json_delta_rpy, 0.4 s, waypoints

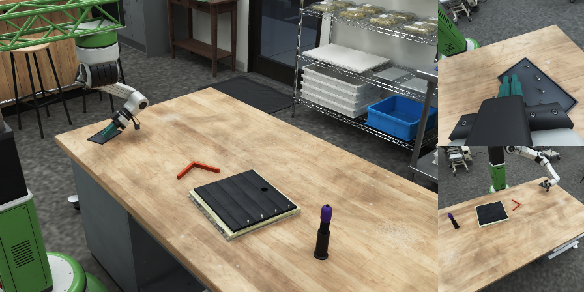R 493 405 31, -81 12 -57, 15 99 0, 6. Base. Camera -331 -1471 1077, 55 68 -49, 77 -63 -1

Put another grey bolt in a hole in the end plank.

{"arm": {"position": {"x": 24.6, "y": -33.1, "z": 40.0}, "rotation": {"roll": -4.1, "pitch": -6.2, "yaw": -9.4}, "grip": 0.00}}
